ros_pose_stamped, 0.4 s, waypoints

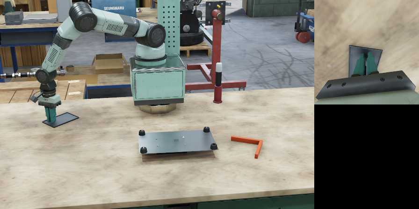R 128 -517 22, 0 -1 -100, -48 -88 0, 10. Camera 2013 -197 838, -92 9 -38, 10 99 -2
pose: {position: {x: 0.1284, y: -0.5173, z: 0.0216}, orientation: {x: 0.969, y: -0.247, z: 0.002, w: 0.003}}
gripper: {position: 0.0102}

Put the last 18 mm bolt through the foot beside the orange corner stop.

pose: {position: {x: 0.1283, y: -0.5173, z: 0.0246}, orientation: {x: 0.969, y: -0.247, z: 0.002, w: 0.003}}
gripper: {position: 0.0242}
